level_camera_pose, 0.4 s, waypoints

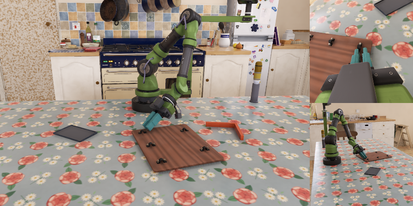R -25 403 945, -62 60 -51, -64 0 77, 13. Camera 433, 0 31 95, 100 -1 0
R494601486438560449436500577013

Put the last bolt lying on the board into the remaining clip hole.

R494602486439560449436500577013
